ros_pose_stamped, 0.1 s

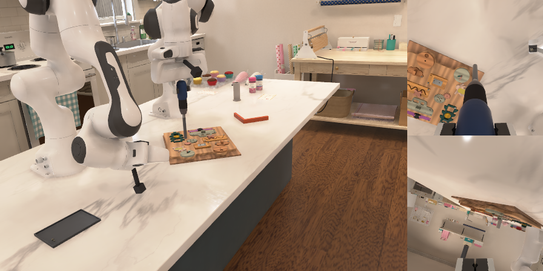R 466 -327 93, 18 88 -45, -95 4 -30, 2. L 486 -176 296, 0 0 -100, -39 -92 0, 34. Camera 1167 -1152 567, -49 80 -35, 86 51 -6
right_pose: {position: {x: 0.4660, y: -0.3272, z: 0.0926}, orientation: {x: -0.643, y: 0.557, z: 0.258, w: 0.458}}
right_gripper: {position: 0.0016}
left_pose: {position: {x: 0.4861, y: -0.1764, z: 0.2955}, orientation: {x: -0.980, y: 0.199, z: -0.002, w: 0.000}}
left_gripper: {position: 0.0345}

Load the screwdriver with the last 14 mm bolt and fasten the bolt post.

right_pose: {position: {x: 0.4717, y: -0.2921, z: 0.0982}, orientation: {x: -0.560, y: 0.578, z: 0.336, w: 0.489}}
right_gripper: {position: 0.0000}
left_pose: {position: {x: 0.4897, y: -0.1958, z: 0.2998}, orientation: {x: -0.979, y: 0.202, z: -0.006, w: -0.004}}
left_gripper: {position: 0.0246}
